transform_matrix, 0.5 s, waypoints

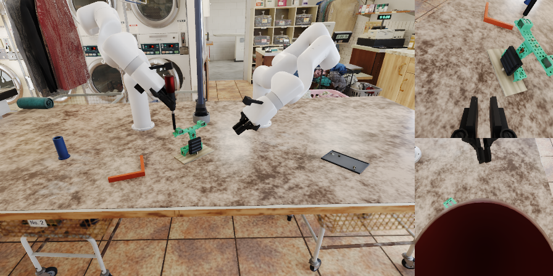R 417 -104 266, 2 66 -75, 100 -4 -1, 29. L 427 170 144, 14 -79 -59, -89 -36 27, 14. Camera 1271 55 525, -89 -2 -45, 0 100 -3
right matrix: 0.031 0.999 0.019 0.417 0.753 -0.036 0.657 -0.104 0.657 -0.006 -0.754 0.266; gripper: 0.029
left matrix: 0.426 -0.893 0.144 0.427 -0.490 -0.361 -0.793 0.170 0.761 0.267 -0.592 0.144; gripper: 0.014

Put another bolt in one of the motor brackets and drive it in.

right matrix: 0.031 0.999 0.020 0.417 0.753 -0.036 0.657 -0.104 0.658 -0.005 -0.753 0.267; gripper: 0.000
left matrix: 0.747 -0.633 0.206 0.436 -0.481 -0.727 -0.490 0.359 0.459 0.267 -0.847 0.108
